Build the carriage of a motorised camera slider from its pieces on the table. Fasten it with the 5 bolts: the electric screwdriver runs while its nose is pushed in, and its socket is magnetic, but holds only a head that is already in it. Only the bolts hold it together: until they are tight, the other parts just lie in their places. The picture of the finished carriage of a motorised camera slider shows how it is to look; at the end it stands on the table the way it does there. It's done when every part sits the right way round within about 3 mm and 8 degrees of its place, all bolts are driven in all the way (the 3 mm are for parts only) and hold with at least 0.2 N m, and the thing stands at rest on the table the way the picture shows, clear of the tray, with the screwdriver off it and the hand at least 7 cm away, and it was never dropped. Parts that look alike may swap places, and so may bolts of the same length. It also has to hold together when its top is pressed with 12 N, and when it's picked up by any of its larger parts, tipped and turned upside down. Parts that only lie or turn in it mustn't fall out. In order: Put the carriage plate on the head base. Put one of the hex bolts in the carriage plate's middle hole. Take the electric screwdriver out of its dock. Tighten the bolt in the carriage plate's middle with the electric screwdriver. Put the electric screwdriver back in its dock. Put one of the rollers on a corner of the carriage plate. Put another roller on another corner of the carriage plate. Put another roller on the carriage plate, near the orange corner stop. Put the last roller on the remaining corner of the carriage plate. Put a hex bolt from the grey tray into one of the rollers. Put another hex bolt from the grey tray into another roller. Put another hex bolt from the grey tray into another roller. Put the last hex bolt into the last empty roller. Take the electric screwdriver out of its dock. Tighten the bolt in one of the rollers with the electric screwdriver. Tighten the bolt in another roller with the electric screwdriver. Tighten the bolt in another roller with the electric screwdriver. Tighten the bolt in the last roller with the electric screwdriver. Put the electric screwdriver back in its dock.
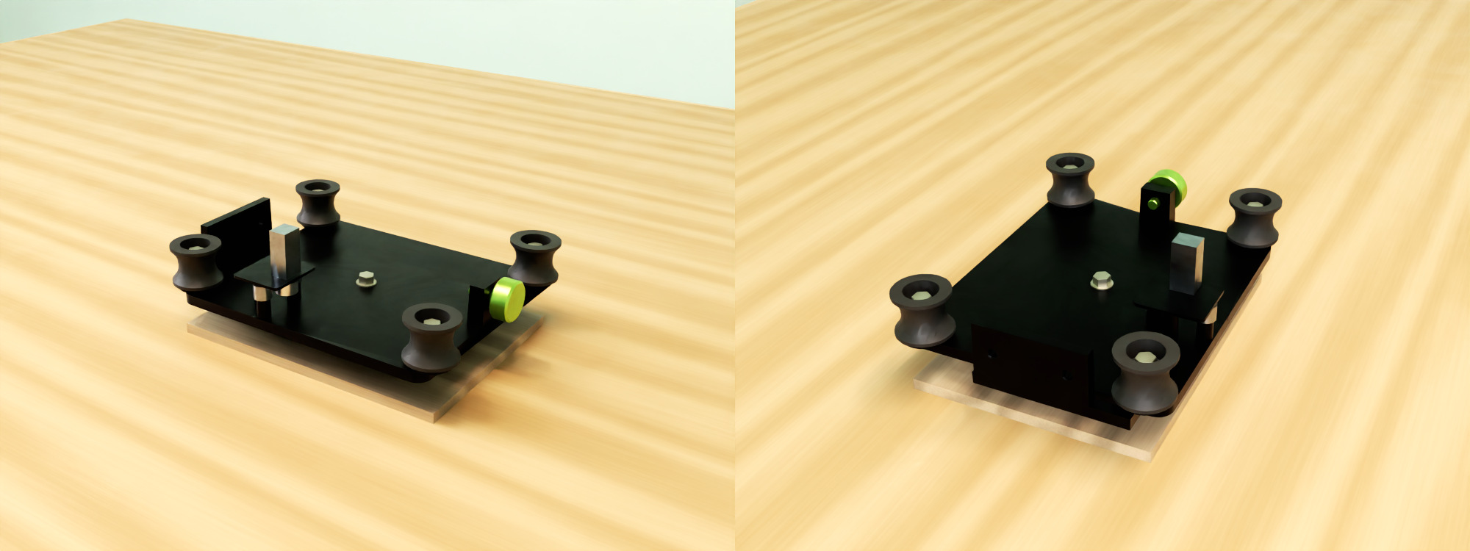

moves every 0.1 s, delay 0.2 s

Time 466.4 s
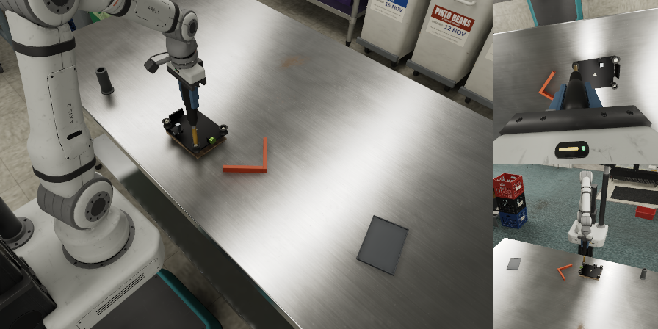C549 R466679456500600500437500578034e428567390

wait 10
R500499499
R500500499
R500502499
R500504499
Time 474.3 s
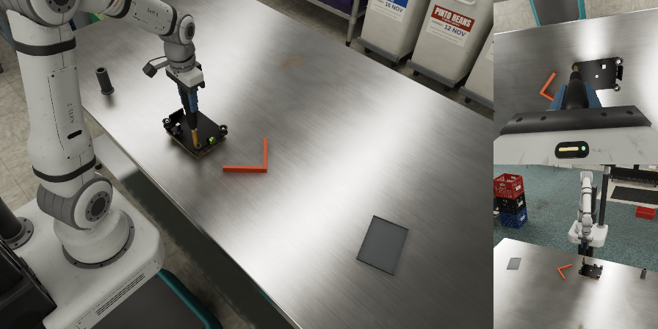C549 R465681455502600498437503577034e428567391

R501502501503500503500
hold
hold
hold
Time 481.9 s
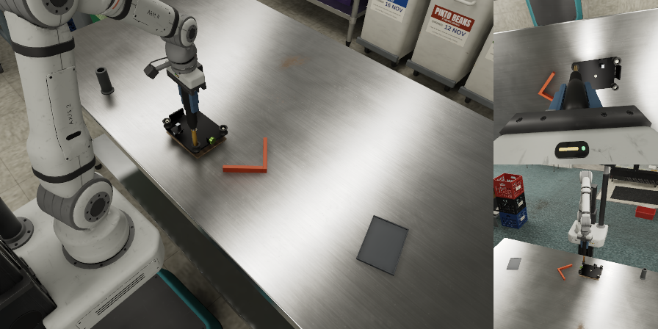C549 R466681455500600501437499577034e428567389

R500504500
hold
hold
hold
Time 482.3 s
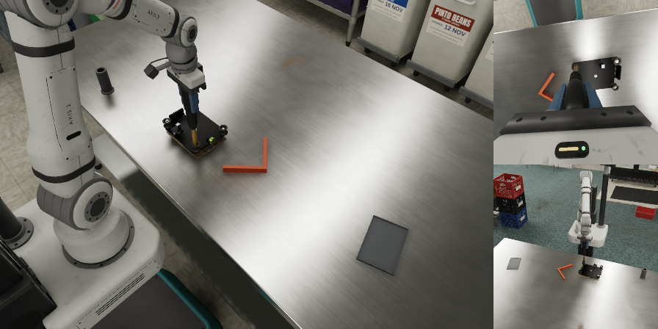C549 R466681455500600501437499577034e428567390

R500505500
hold
R500504500
hold
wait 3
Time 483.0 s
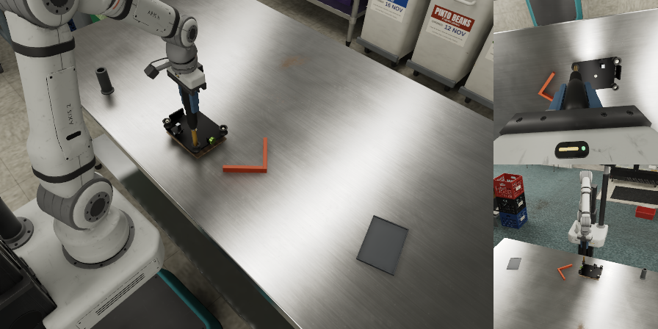C549 R466681455500600501437499577034e428567390

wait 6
R499504500
hold
R499504501
hold
hold
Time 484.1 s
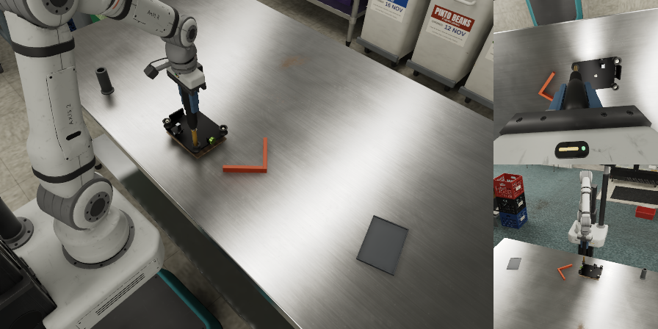C549 R466681455501600501437499577034e428567390

R499505500
hold
R499504500
hold
hold
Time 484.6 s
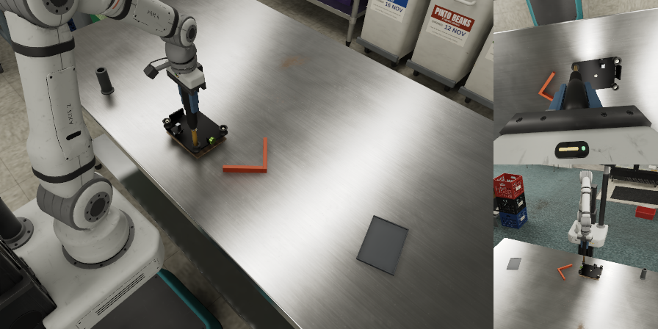C549 R466681455501600501437500577034e428567390

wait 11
R501504500
R503503500
R504502500
R504502500
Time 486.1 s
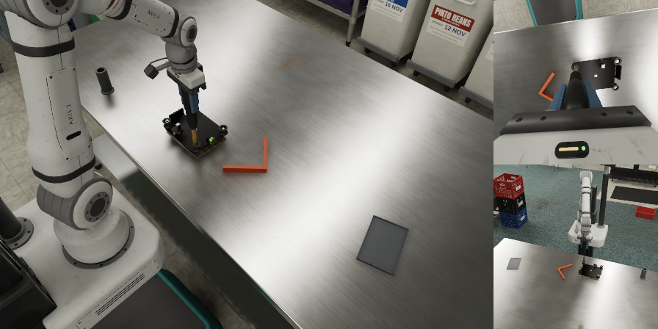C549 R466681455500600501437499577034e429567390

R504503500499500499500
R504503500
R504503499
hold
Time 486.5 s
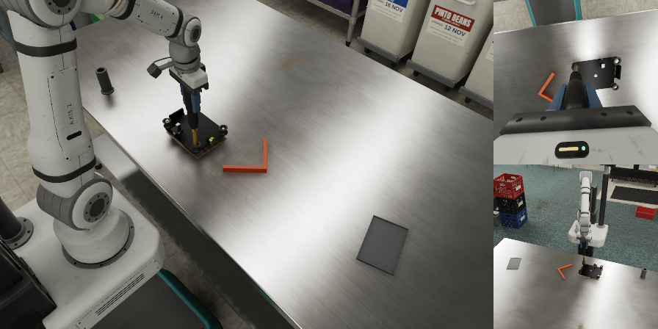C549 R467681455498600501437498577034e430567390

R502502500
R500502500
R498502500
R497501500
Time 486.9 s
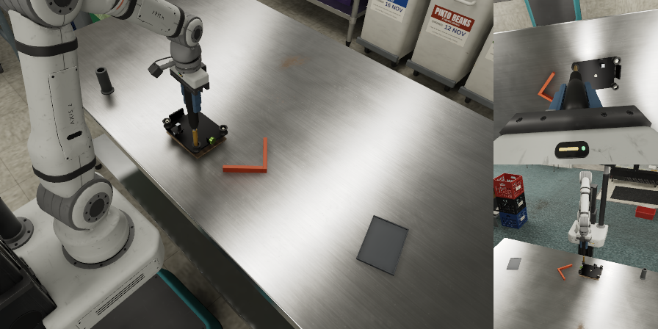C549 R467681455498600501437498577034e429567390

R497501501
R497502501
R497502500
R497502500500500501500
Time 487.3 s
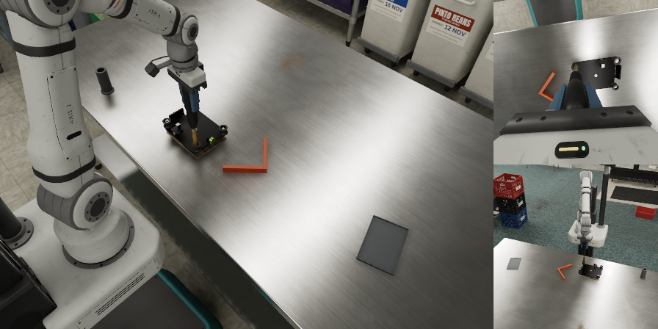C549 R466681455500600500437500577034e428567390

R497502500
R497503500
hold
hold
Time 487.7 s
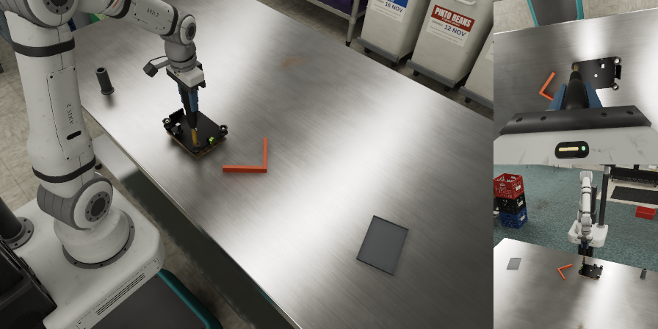C549 R466681455501600500437501578034e428567390

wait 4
R497502500
hold
R496502500
hold
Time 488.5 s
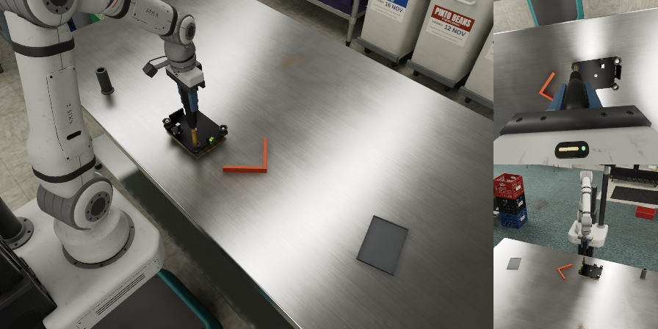C549 R465680455502600500437501578034e428567390

hold
hold
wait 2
R496503500
hold
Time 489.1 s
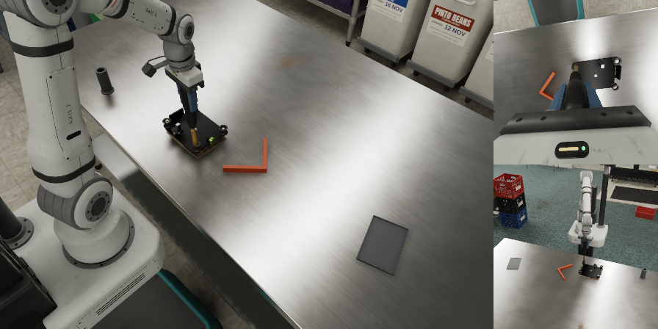C549 R465680455502600500437501577034e428567389

hold
hold
hold
hold
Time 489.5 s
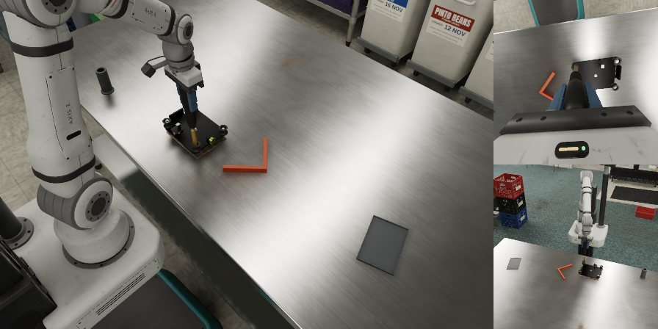C549 R465681455503600500437502577034e428567389

hold
R498503500
R499503500
R501504500
R502505500
R502505500
